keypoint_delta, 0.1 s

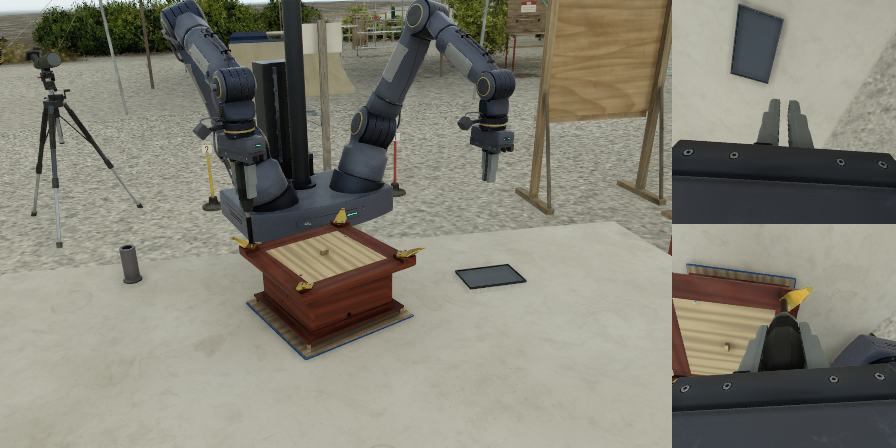R -208 373 1147, 1 100 0, -71 1 70, 31. L 367 417 1332, 0 100 0, -38 0 92, 8. Base. Camera 659, -1 37 93, 100 3 0

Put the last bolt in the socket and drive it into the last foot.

R500501500493499507507499493 L500500500498500505502500496 B500500500
